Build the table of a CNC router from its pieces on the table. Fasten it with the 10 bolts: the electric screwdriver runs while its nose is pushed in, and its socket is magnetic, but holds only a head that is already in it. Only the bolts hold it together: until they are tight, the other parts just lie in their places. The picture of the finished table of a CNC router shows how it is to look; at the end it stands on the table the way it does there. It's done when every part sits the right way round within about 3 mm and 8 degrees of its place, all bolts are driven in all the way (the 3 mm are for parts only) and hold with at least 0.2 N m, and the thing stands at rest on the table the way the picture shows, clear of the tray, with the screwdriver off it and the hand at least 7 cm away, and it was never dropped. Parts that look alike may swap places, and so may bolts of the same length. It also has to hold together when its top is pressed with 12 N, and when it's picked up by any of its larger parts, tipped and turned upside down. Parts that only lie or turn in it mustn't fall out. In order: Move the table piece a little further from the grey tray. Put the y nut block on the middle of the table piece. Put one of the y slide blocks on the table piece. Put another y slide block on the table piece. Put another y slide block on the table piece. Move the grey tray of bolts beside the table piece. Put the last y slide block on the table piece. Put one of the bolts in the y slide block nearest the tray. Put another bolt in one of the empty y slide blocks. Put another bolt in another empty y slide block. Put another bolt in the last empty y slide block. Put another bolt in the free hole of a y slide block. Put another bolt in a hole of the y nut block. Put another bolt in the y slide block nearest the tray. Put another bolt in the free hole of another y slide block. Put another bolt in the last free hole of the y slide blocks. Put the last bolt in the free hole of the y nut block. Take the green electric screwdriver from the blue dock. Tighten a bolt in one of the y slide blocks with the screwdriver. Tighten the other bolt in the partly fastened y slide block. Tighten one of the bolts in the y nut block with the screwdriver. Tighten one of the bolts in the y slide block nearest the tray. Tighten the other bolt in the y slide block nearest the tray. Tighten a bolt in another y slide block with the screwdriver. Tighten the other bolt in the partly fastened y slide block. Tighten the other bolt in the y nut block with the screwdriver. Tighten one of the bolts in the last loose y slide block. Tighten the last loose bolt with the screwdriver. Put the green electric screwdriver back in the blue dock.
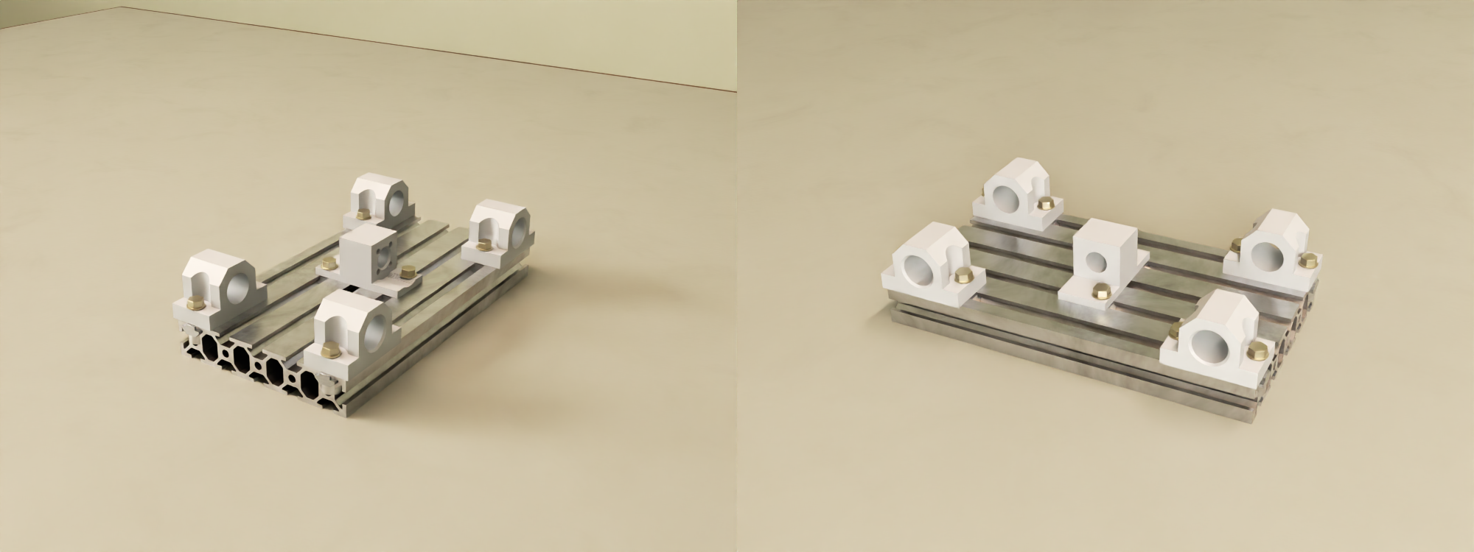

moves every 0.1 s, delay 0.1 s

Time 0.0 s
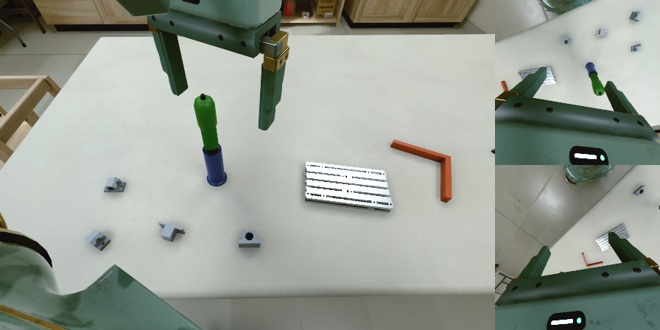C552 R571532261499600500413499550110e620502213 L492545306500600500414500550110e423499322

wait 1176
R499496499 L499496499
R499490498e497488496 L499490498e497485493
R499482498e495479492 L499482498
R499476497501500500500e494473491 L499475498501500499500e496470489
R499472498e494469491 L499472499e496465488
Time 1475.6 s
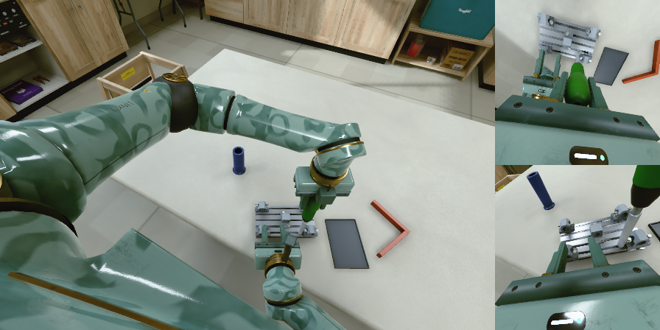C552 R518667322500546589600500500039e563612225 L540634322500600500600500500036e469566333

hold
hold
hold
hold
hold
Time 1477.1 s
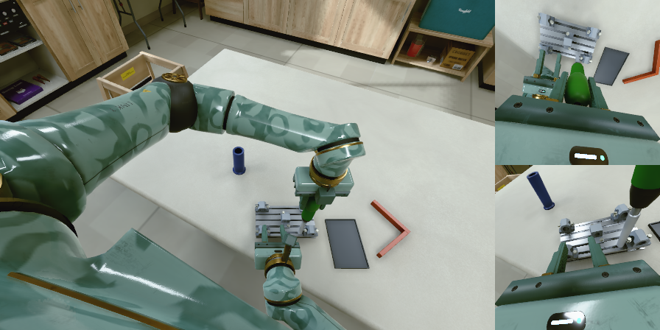C552 R518667322500546589600500500039e563612225 L539634322499600500600501500036e469566333

hold
hold
hold
hold
hold
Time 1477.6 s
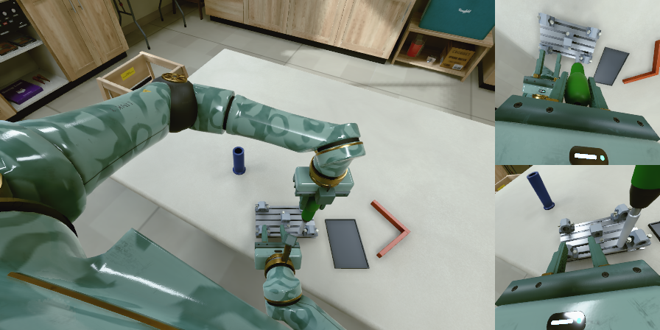C552 R518667322500546589600500500039e563612225 L539634322499600500600501500036e469566333

hold
hold
hold
hold
hold
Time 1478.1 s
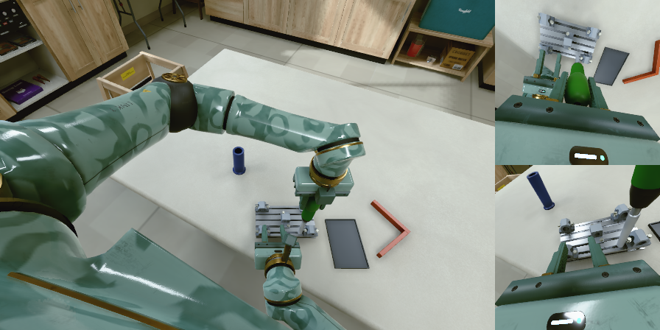C552 R518667322500546589600500500039e563612225 L539634322499600500600501500036e469566333

hold
hold
hold
hold
hold
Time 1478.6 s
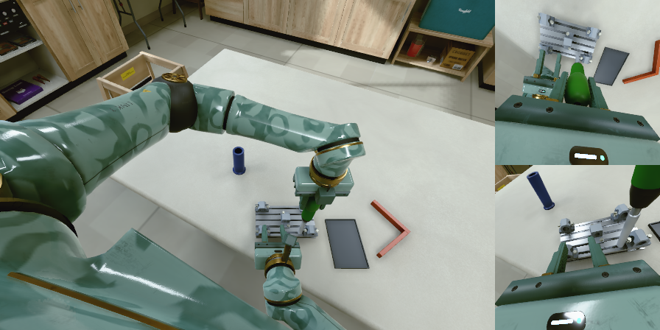C552 R518667322500546589600500500039e563612225 L539634322499600500600501500036e469566333

hold
hold
hold
hold
hold
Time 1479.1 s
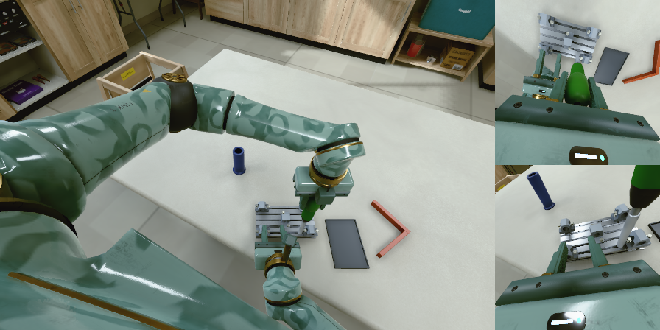C552 R518667322500546589600500500039e563612225 L539634322499600500600501500036e469566333

hold
hold
hold
hold
hold
hold
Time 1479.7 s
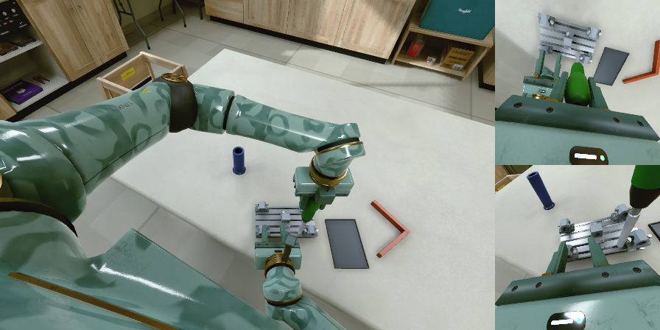C552 R518667322500546589600500500039e563612225 L539634322499600500600501500036e469566333

hold
hold
hold
hold
hold
hold
